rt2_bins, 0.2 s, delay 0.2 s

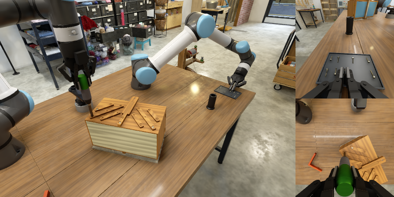R 319 -96 336, 1 0 -100, 0 100 0, 31. L 579 779 26, 3 -85 -52, -100 -4 0, 6. Camera 854 -306 619, -58 58 -57, 72 70 -3

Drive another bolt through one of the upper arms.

0 128 128 131 128 128 128 192 128 123 139 130 123 121 254
